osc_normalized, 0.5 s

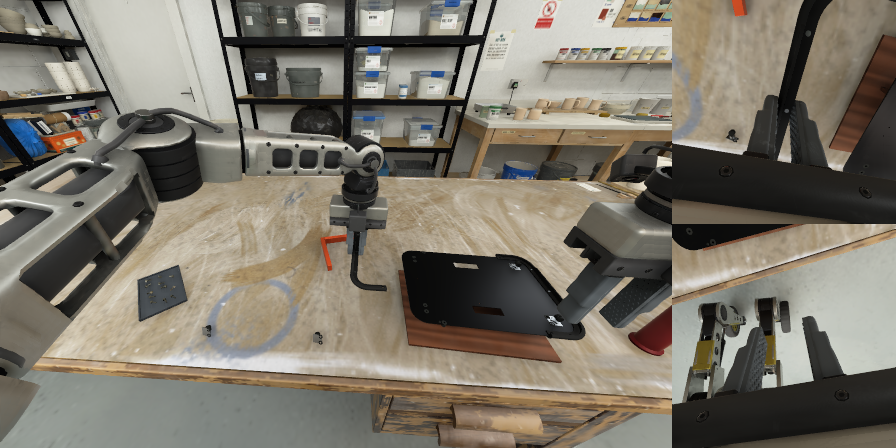R 344 -214 252, 0 1 -100, 13 -99 0, 34. L 523 75 136, 0 1 -100, 12 -99 -1, 13. Base. Head 14 34. Camera 126 21 472, 80 20 -56, 24 -97 0

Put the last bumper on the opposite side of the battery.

[0.000, 0.000, 0.000, 0.000, 0.000, 0.000, 0.38, -0.092, -0.526, -0.008, 0.000, 0.000, 0.000, 1.00, 0.000, 0.000, 0.000, 0.000, 0.000]
